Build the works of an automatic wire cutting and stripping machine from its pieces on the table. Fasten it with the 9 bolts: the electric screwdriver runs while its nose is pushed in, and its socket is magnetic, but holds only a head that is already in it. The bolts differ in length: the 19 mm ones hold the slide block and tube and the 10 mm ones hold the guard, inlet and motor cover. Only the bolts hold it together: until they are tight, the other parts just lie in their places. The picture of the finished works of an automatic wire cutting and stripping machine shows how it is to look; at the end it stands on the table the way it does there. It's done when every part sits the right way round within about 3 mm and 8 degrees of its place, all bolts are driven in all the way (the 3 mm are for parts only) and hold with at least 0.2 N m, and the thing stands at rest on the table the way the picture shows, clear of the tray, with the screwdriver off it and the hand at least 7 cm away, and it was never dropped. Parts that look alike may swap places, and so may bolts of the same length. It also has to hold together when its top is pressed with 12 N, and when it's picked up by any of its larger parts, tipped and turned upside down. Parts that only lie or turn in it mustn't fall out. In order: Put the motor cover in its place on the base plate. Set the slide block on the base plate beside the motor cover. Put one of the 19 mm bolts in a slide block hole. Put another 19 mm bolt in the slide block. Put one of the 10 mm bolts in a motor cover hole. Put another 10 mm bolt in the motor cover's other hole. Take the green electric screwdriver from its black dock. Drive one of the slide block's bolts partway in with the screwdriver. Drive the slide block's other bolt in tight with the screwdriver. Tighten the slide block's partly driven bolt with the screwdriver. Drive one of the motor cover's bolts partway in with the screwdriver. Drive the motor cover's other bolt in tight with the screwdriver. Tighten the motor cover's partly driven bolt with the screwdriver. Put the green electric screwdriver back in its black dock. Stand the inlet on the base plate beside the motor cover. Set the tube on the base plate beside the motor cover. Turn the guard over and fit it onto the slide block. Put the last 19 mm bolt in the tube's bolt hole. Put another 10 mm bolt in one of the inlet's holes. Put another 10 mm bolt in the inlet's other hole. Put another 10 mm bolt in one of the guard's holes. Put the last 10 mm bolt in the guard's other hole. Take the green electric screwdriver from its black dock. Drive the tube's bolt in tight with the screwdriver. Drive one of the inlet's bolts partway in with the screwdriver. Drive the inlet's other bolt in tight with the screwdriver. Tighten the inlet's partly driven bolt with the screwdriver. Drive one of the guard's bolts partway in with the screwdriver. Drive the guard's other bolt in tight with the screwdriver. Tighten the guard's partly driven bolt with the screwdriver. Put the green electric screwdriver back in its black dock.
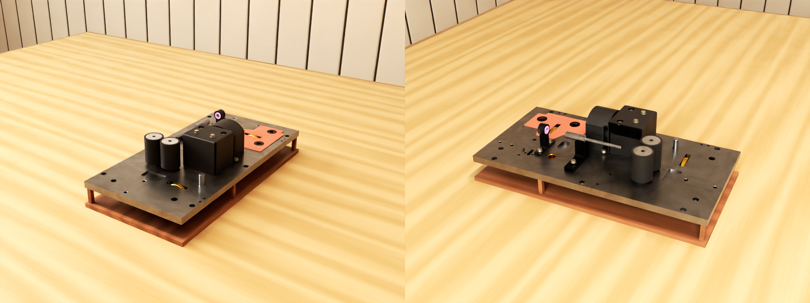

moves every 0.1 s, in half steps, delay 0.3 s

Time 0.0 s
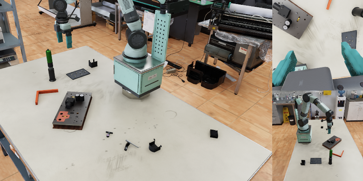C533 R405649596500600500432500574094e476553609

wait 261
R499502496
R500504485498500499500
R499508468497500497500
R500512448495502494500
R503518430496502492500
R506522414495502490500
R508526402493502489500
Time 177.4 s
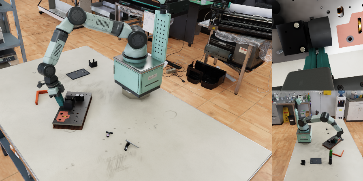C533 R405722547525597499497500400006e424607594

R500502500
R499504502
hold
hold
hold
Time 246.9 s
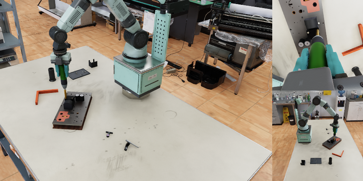C533 R410675551500600501400500503035e463564586

hold
hold
hold
hold
hold
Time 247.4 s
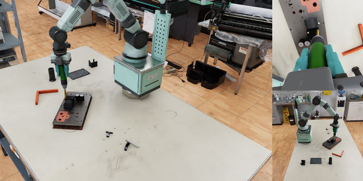C533 R410675551500600501400500503035e463564586

hold
hold
hold
hold
hold
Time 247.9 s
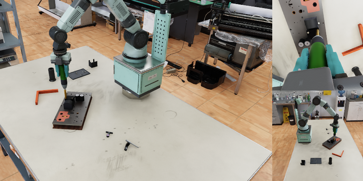C533 R410675551500600501400500503035e463564586

hold
hold
hold
hold
hold
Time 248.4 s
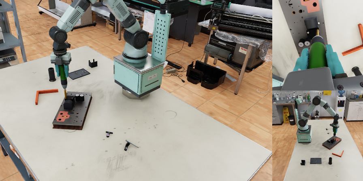C533 R410675551500600501400500503035e463564586

hold
hold
R500502500
R500498500
R500488500
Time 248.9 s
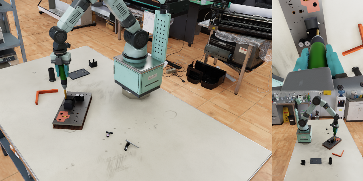C533 R410675551500600501400500503035e463564586

R500474500
R504460499
R513454500
R526462498
R539474497
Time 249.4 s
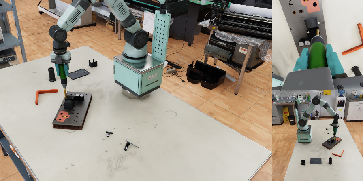C533 R410673551500600500400500503035e464563586

R538490499
R527496500
R515498500
hold
hold
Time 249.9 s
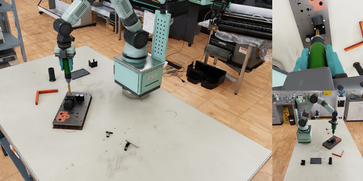C533 R418665551500600500400500503035e471558590

hold
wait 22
R500502500
R500508500
R500510500
R500508500
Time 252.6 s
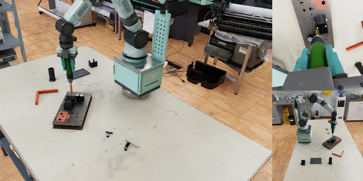C533 R419665551500600500400500503035e472558590

R500508500
R500510500
R500510500
R500508500
R500508500
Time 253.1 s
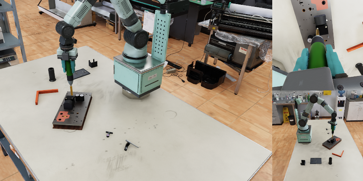C533 R419668551500600500400500503035e471559589

R500508500
R500508500
R500508500
R500506500
R500504500
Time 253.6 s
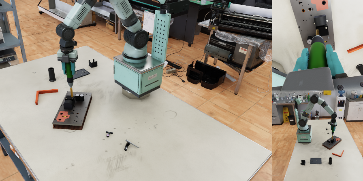C533 R419671551500600500400500503035e470560588

R500504500
R500504500
R500504500
R502506501
hold
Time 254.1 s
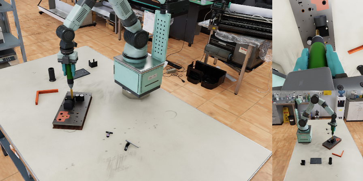C533 R419673551500600500400500503035e469560587

R500506500
hold
R500506500
hold
R502508501
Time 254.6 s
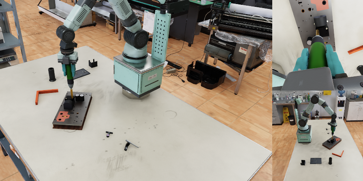C533 R419674551500600500400500503035e469561587

hold
hold
hold
hold
hold
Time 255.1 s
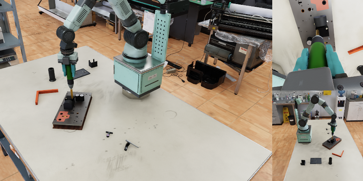C533 R420674551499600500400499503035e468561587

hold
hold
R500506500
hold
hold
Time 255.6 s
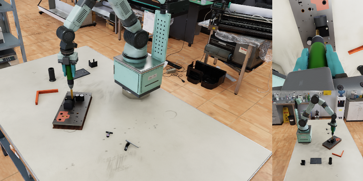C533 R420674551500600501400500503035e468561587

hold
hold
R500506500
hold
hold
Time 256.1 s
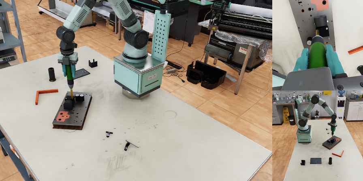C533 R419674551500600501400500503035e468561587

hold
hold
R500506500
hold
hold
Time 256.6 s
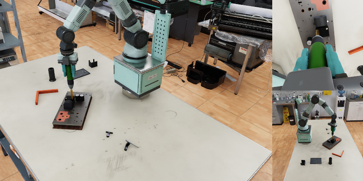C533 R419675551500600501400500503035e468561587

hold
R502506501
hold
hold
hold
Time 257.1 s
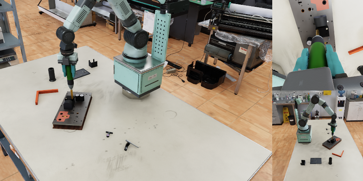C533 R419675551500600501400500503035e468561587

hold
R500506500
hold
hold
hold
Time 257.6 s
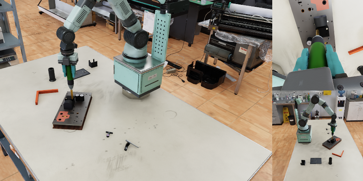C533 R420675551500600501400500503035e468561587

hold
R500506500
hold
hold
hold
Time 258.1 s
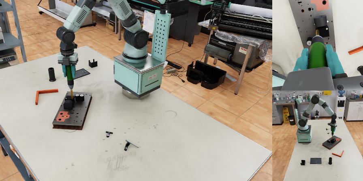C533 R419675551500600501400500503035e468561587

R500506500
hold
hold
hold
R502506501
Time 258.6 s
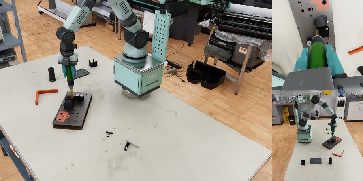C533 R419676551500600501400500503035e468561586

hold
hold
hold
R500506500
hold
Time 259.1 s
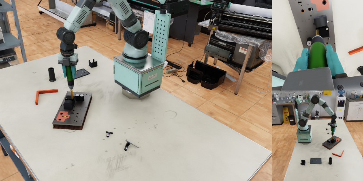C533 R420676551499600501400499503035e468561586

hold
hold
hold
hold
hold
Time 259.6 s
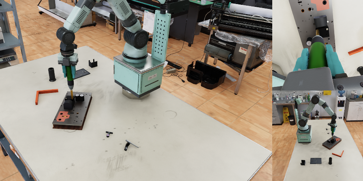C533 R419676551500600501400500502035e468561586

hold
hold
hold
hold
hold
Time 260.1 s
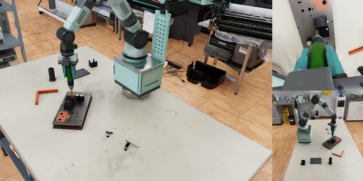C533 R419676551500600501400500503035e468561586

hold
hold
R500504500
R500500500
R500492500
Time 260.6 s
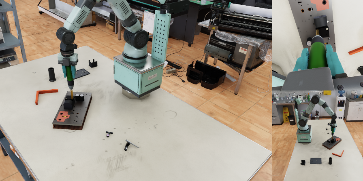C533 R419676551500600501400500503035e468561586

R498484499
R487478500
R471474499
R464482501
R463496503
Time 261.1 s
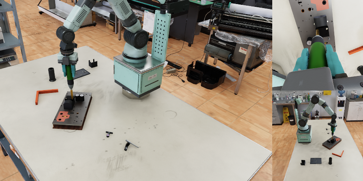C533 R419674551500600500400500503035e468561587

R470504501
R484506499
R496504501
hold
R500498500
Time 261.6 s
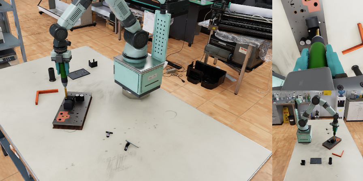C533 R411672551500600500400500503035e465563587

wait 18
R500500500
R500502500
R500506500
R500506500
R500504500
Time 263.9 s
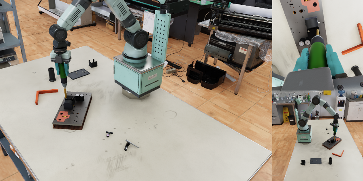C533 R411673551500600500400500503035e464563587

R500502500
R500502500
R500504500
R500498500
hold
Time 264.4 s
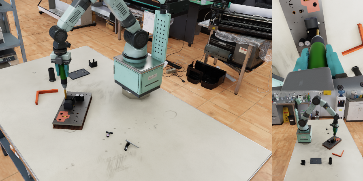C533 R410675551500600500400500503035e463564586

hold
hold
hold
hold
hold
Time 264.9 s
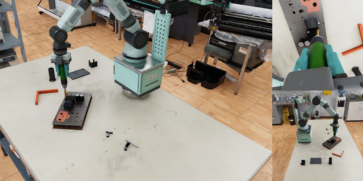C533 R410675551500600500400500503035e463564586

hold
hold
hold
hold
hold
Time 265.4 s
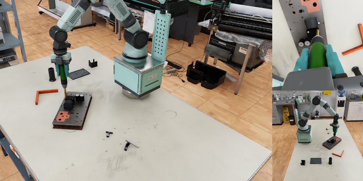C533 R410675551500600500400500503035e463564586

R500500500
hold
R500502500
hold
R500504500
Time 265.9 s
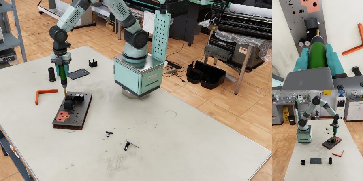C533 R410675551500600500400500503035e463564586

hold
R500504500
R500506500
hold
R500506500
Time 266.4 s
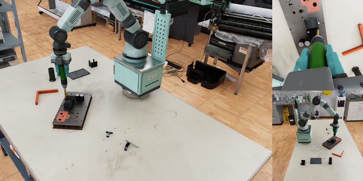C533 R410675551500600501400500503035e463564586

R500506500
hold
R500506500
hold
R500506500
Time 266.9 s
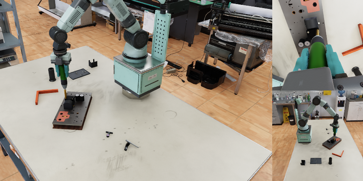C533 R410675551500600501400500503035e463564586

hold
R500506500
hold
hold
R500506500
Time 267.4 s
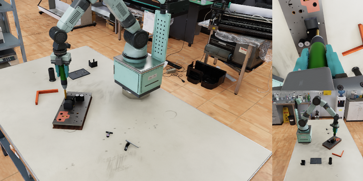C533 R410676551500600501400500503035e462564586

hold
R502506501
hold
hold
hold
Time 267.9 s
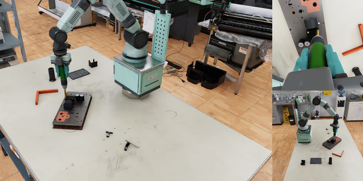C533 R410676551500600501400500503035e462565586

hold
hold
hold
hold
hold
